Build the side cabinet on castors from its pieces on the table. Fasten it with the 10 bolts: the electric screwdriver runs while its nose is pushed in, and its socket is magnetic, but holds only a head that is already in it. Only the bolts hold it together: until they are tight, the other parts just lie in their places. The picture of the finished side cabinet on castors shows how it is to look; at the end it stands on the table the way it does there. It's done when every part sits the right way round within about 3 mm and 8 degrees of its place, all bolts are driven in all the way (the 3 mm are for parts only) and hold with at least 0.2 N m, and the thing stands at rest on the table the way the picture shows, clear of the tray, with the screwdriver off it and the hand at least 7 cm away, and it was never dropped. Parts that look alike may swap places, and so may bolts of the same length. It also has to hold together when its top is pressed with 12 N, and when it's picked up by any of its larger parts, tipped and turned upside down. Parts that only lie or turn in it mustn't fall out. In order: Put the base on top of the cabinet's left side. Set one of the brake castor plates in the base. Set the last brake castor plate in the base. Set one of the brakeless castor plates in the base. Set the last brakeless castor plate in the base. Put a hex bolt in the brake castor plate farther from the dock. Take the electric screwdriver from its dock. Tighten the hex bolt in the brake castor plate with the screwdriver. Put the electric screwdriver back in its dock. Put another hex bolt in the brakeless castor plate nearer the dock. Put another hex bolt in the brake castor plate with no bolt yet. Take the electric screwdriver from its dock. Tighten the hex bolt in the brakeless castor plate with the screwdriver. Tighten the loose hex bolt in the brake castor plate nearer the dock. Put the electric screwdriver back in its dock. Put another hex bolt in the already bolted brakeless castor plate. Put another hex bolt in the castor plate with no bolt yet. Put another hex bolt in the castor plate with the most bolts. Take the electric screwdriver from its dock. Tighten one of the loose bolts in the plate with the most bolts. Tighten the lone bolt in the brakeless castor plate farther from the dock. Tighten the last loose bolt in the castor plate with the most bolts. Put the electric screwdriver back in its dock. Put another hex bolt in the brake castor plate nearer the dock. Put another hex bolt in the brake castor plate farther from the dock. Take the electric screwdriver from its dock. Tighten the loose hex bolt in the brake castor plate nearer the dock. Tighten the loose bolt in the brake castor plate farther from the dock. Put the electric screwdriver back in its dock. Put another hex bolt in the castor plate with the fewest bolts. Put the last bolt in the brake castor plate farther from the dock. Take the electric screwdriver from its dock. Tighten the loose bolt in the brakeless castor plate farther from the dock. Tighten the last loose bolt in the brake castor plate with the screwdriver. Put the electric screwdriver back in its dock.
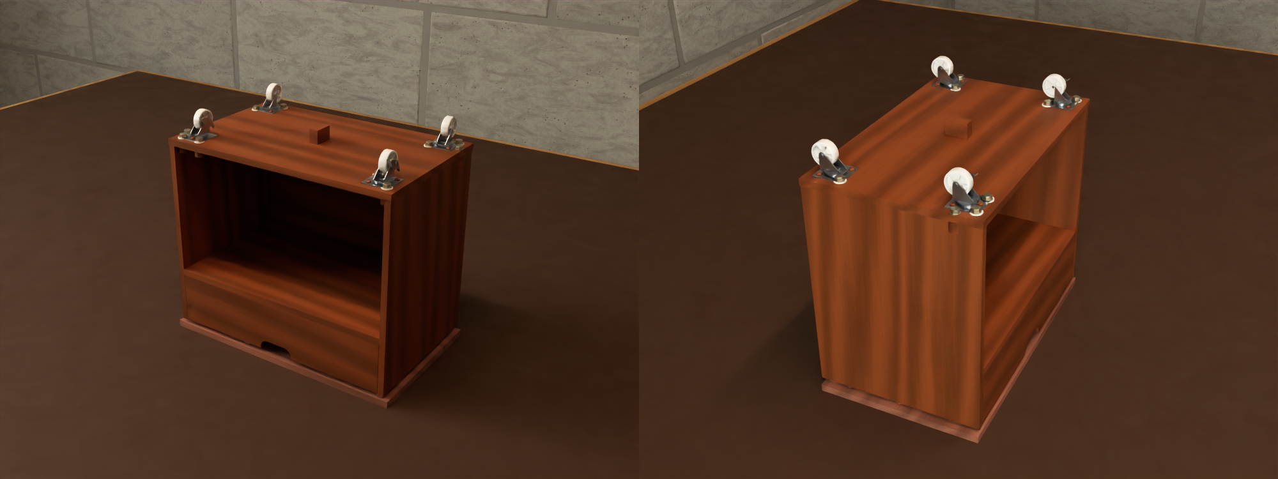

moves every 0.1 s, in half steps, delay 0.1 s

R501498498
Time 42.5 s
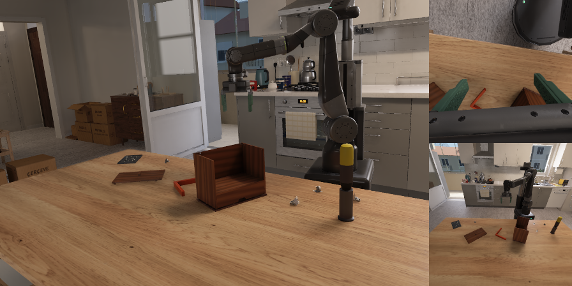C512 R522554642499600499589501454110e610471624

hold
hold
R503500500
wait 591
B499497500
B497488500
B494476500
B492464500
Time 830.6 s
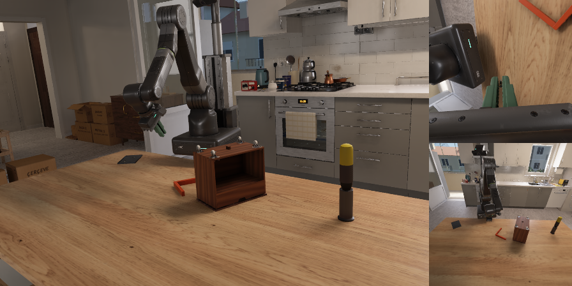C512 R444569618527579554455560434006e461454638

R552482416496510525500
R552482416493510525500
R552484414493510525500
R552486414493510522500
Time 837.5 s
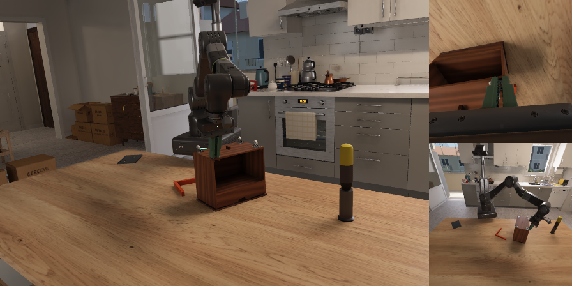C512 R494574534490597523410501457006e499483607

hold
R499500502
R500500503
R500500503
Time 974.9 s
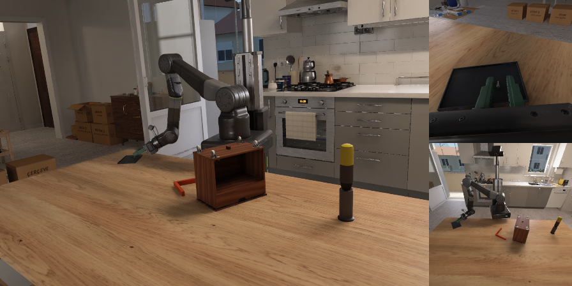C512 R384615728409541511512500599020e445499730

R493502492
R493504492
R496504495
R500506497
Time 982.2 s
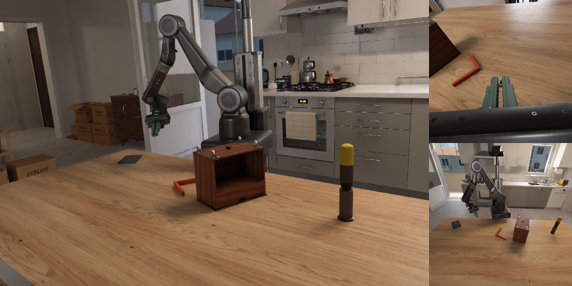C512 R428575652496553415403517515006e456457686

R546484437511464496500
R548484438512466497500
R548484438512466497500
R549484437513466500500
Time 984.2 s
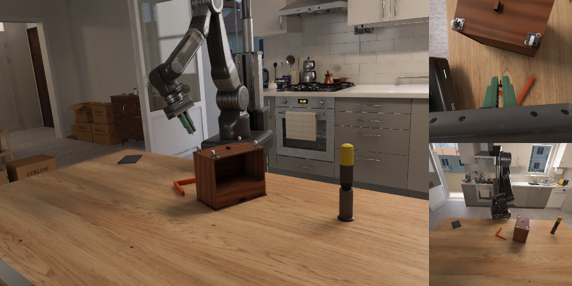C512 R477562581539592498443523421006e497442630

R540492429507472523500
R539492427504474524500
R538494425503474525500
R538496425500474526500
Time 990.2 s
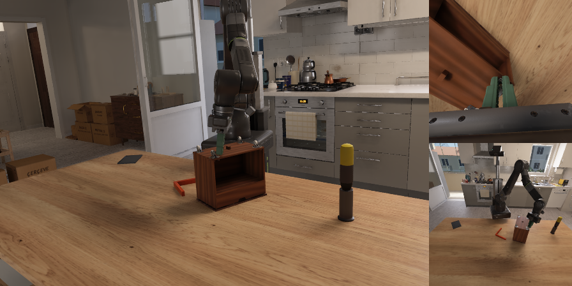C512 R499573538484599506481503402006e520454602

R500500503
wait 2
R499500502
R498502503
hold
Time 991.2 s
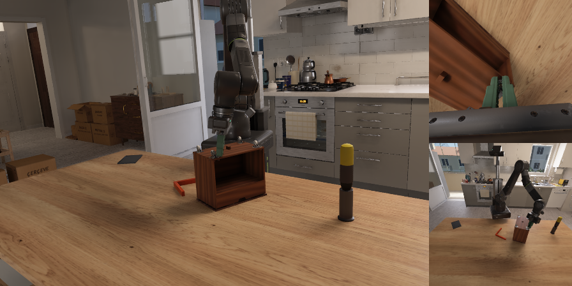C512 R499574538484599506481503402006e520454601

R500502503
R499502502
hold
R500500503
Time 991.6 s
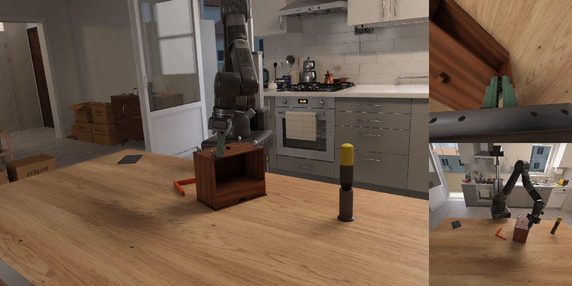C512 R499575538484599506481503402006e520455601

hold
R500502503
hold
hold
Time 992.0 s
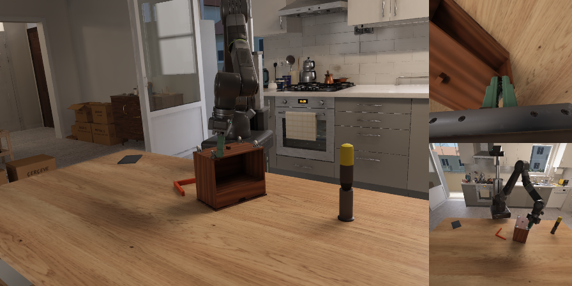C512 R499575538484599506481503402006e521455600

hold
hold
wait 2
R500502503500500500515
R500502503500500500508
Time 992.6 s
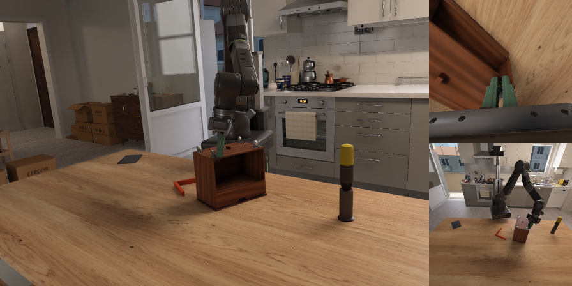C512 R499575538484599506481503402006e521455600

hold
hold
hold
hold
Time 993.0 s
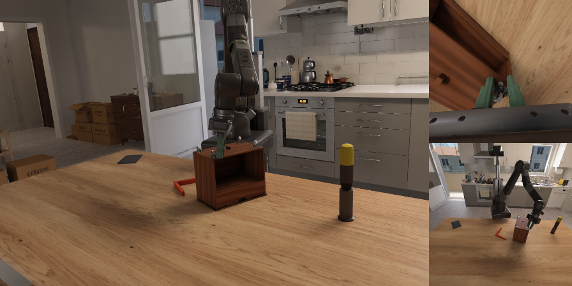C512 R499575538484598506482503402021e521455600

hold
R499498502498500499504
hold
R499496502
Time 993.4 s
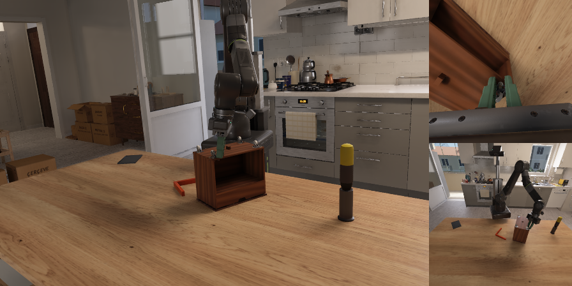C512 R499575538484599506481503402014e521455600

R500490503
R500482503
R500476503
R500474503
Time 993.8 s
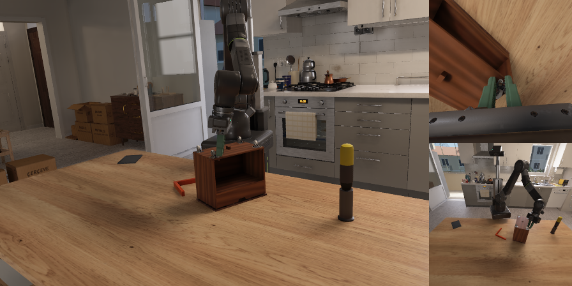C512 R499573538484599506482503402014e520454601

R500478503
R498484503
R493490502
R492494504
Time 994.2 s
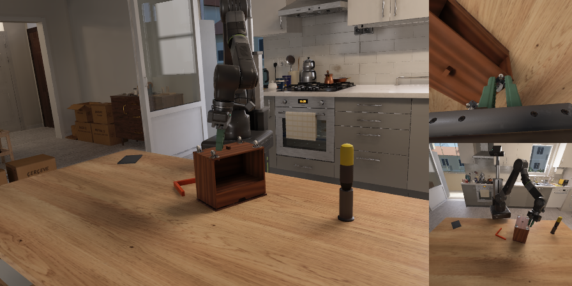C512 R499569538484599506482503402014e520452604

hold
R500498503
hold
hold
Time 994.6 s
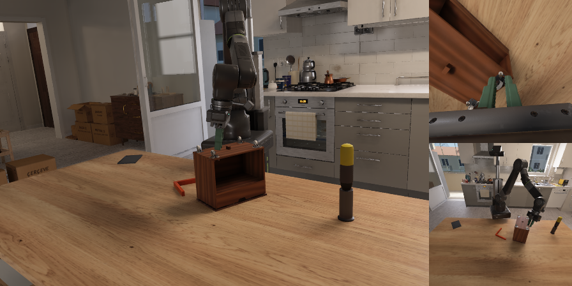C512 R498568538484599506482503402014e520452604

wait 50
R502492501500500500540
R507478501500498500540
R521464496500496500540
R544456486498492499533
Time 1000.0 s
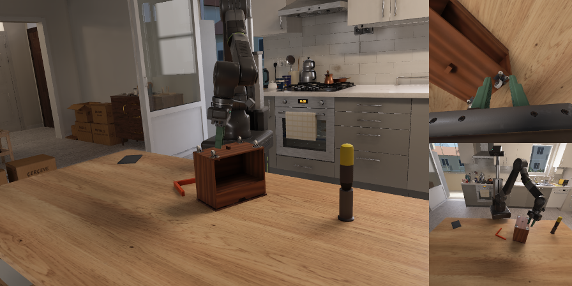C512 R499565538484599506483503402039e520451605

R564458476500488497500
R579464470500486497500
R586472468498486496500
R587476469499486494500
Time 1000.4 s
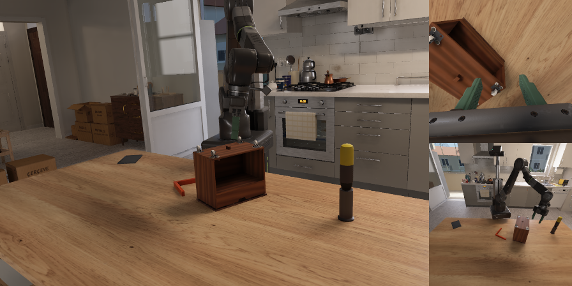C512 R514557532485599504492503400061e526450607

R587480469499484494500
R590486466499484494500
R591488467499484494500
R593490468499484494500
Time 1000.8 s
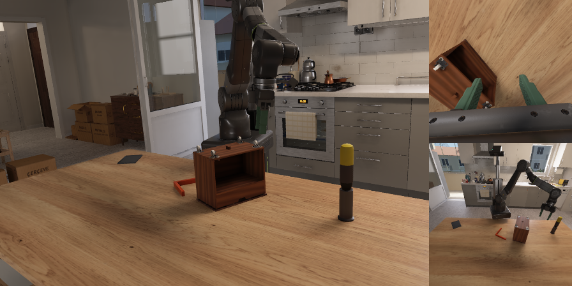C512 R534553524489599502504503400061e533453605

R593490468499484494500
R593494468499484494500
R591496467499484494500
R590498469501484493500
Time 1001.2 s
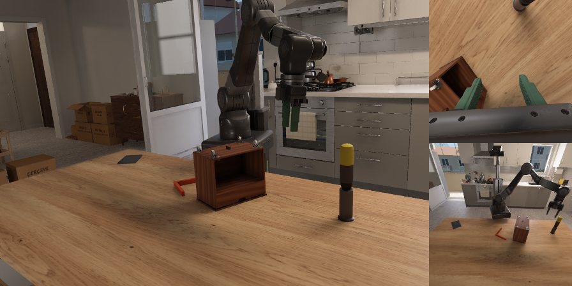C512 R555552517492600501516502401061e542458601

R590498469501482493500
R590502469499482494500
R587506469499484494500
R578510474499486494500
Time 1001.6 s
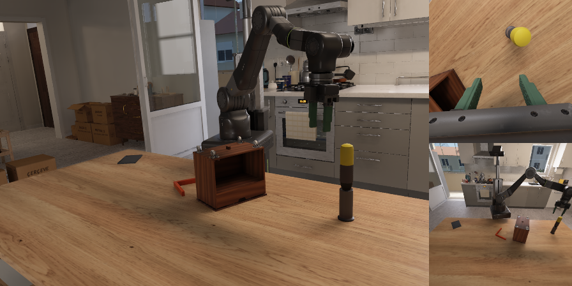C512 R575552509496600500529502404061e551466594

R564514479499486494500
R548520484499488494500
R534522489500492497500
R519520495
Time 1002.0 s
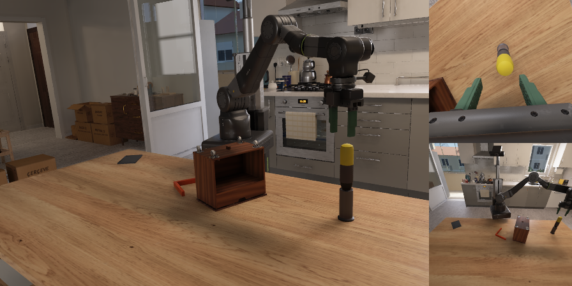C512 R588557504499600500538501408061e559475589

R507516501
hold
hold
hold
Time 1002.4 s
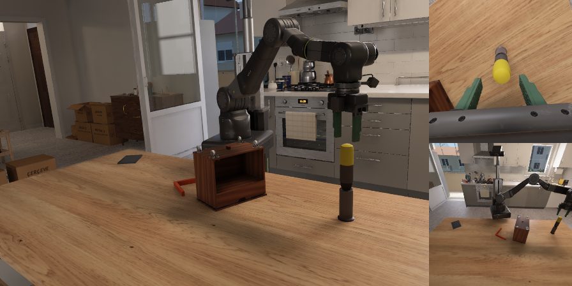C512 R590559504499600500539501408061e561478588

R499498502
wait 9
R500512503
R500532503
R499550502
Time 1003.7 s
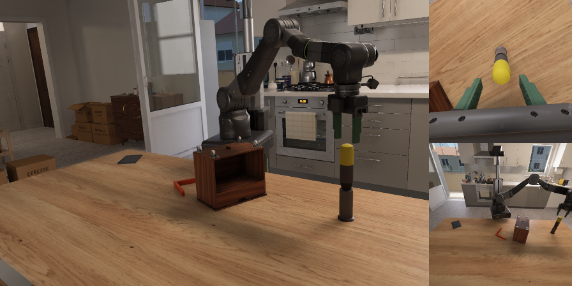C512 R590562504499600500539501408061e561478588

R499560502
R499560502
R500554503
R500542503
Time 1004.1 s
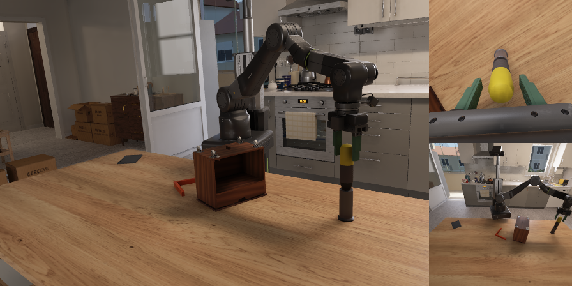C512 R590575503499600500539501408061e562482585

R500528503
R499516502
R499506502
R499502502
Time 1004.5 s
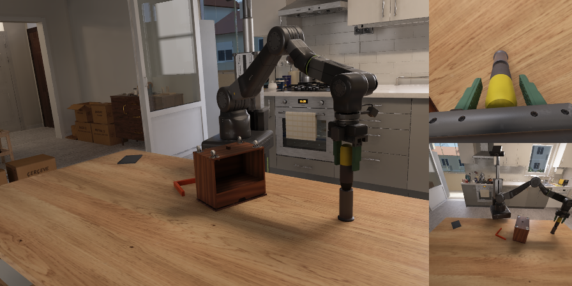C512 R590581503499600500539501408061e563485583

R500500503498500499460
R500498503500500500460
R499496502500500500460
hold
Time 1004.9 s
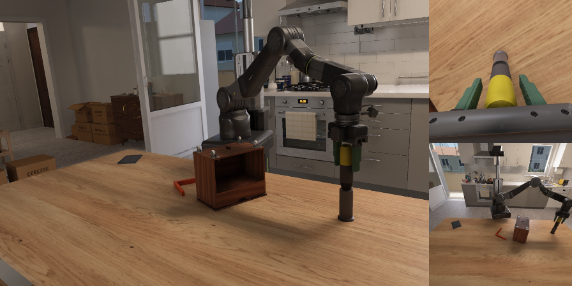C512 R591581503499600500539501408051e563485583

R498498503500500500460
hold
hold
hold
hold
R500498503500500500500
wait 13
R498494503
R498478503
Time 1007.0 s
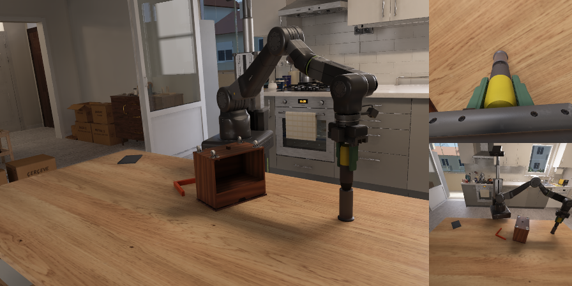C512 R590581503499600500539501408037e563485583

R498456503
R499428504
R500408503
R500396503
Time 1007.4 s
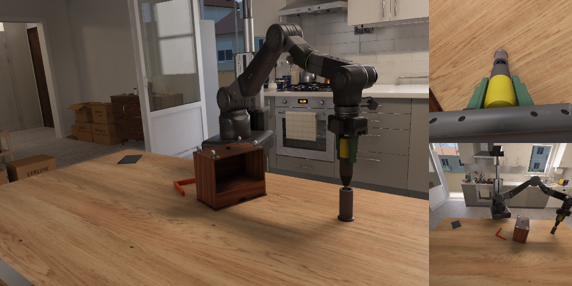C512 R590573503500600501539501408037e562482585

R496394505500502500500
R484396511500510500500
R468402518500516500500
R450414529498518499500
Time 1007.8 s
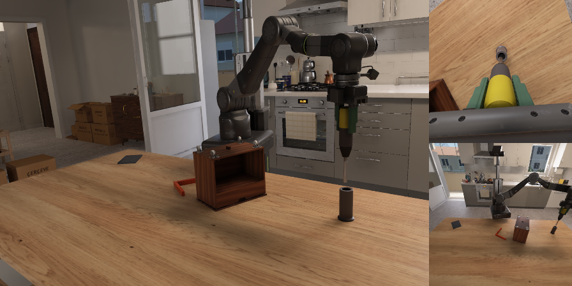C512 R589551504499600501536501407037e559475590

R435426538498518499500
R424438545500518500500
R420450547502520501500
R419458549502520501500
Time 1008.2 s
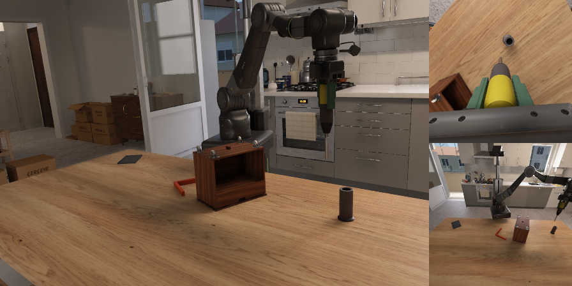C512 R576535511500600500522500403037e550461599

R416462549500518500500
R412466551500518500500
R411470553499518502500
R411474550499518502500
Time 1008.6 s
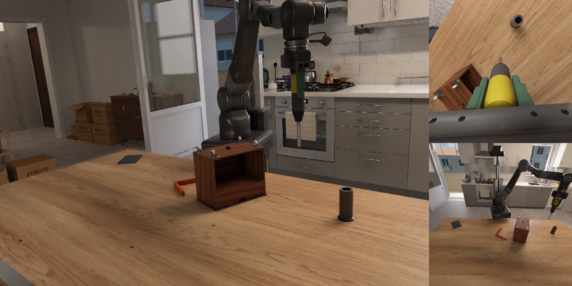C512 R557528522500600500508500400037e539450610

R411476550502520501500
R411480553502520501500
R411482553500518500500
R411484553500518500500
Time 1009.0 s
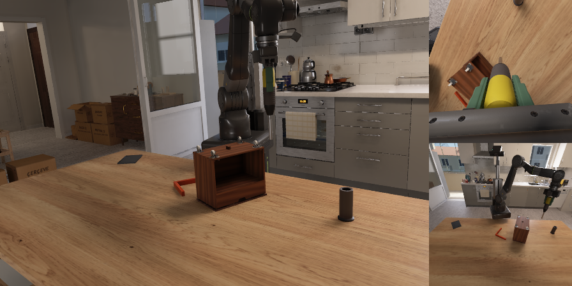C512 R538523532500600501493501400037e529443622

R410486554500518500500
R410488554500518500500
R410490554500520500500
R410494551502520501500
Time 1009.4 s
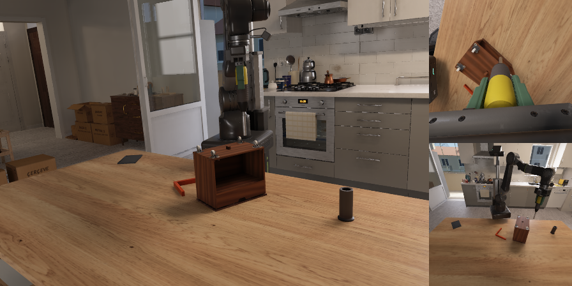C512 R518521544500600500479500402037e522439633

R410496551502518501500
R411500550499518502500
R414504549499518502500
R420510547502516501500
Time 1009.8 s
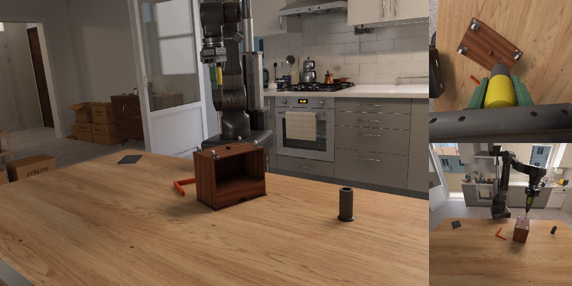C512 R498521554500600500465500406037e517437641

R428514540502516501500
R445522531500512500500
R462526523500508500500
R477522513
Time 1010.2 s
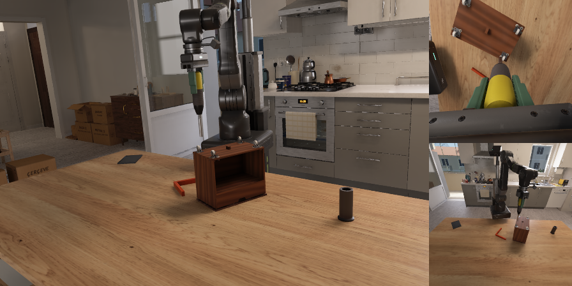C512 R483525563500600500454500411037e514436644

R489516507500502500500
R498508503
hold
hold
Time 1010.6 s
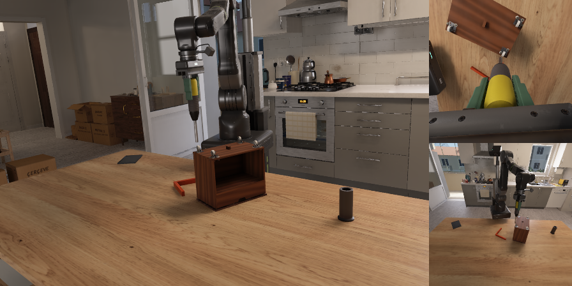C512 R479529565500600500452501412037e513436643

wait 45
R502498501
R506498499
R508498499
R508498499
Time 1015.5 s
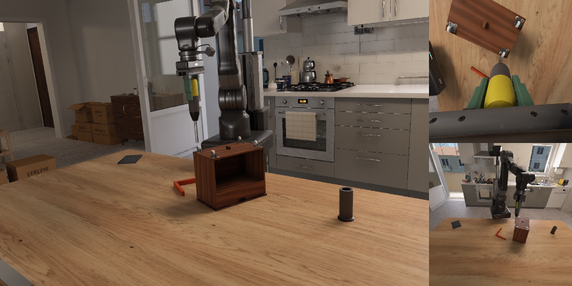C512 R480530564500600500453501412037e514436643

R508500499
R510500497
R508500499
R506502499
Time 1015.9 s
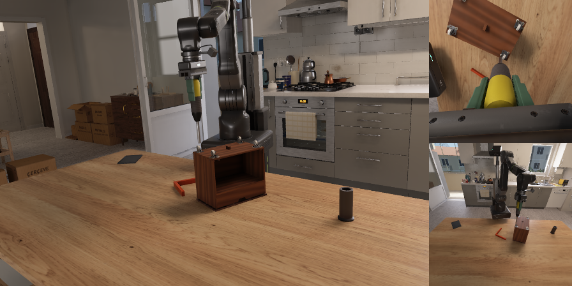C512 R482530564500600500452501412037e514436642

R502506501
R502508501
R500508503
R499506502
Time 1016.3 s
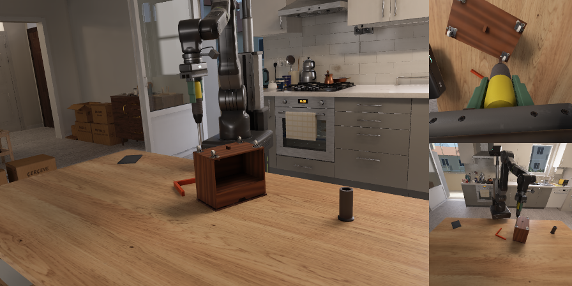C512 R482532563500600500452501412037e514437641

R499504502
R497502500
R497502500
hold
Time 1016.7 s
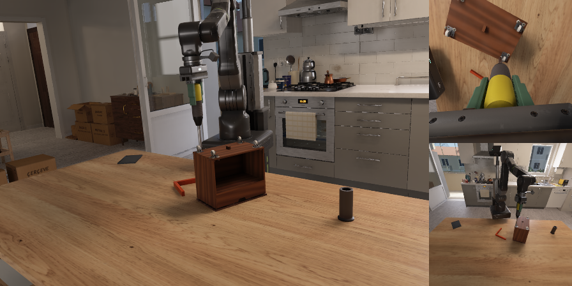C512 R482534563500600500453501412037e514437641

R499498502
R499498502
hold
R502498501
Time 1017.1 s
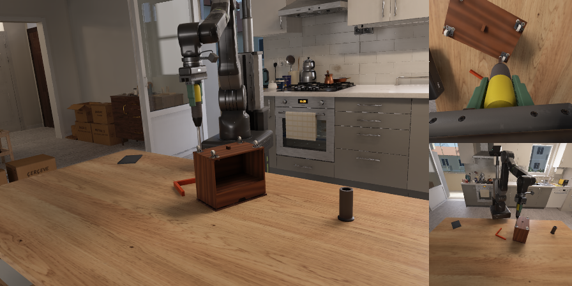C512 R482535563501600500453501412037e513437640

hold
R500498503
hold
R500498503
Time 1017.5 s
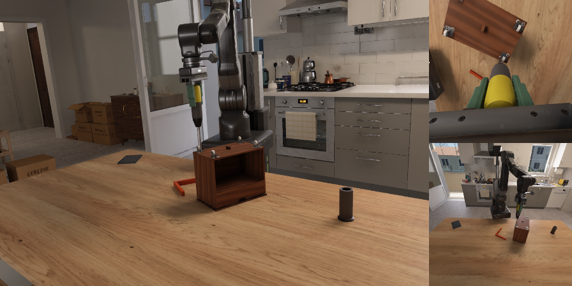C512 R482535563500600500453501412037e513437640

hold
hold
R502500501
hold
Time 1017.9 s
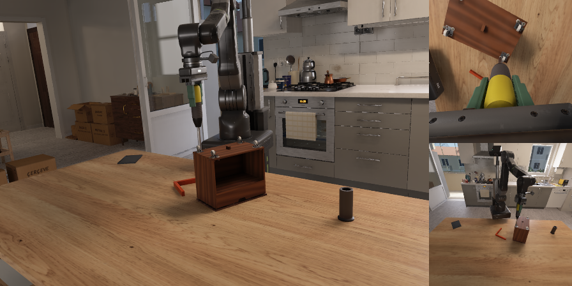C512 R482535563500600500452500412037e513437640

hold
hold
R499498502
hold
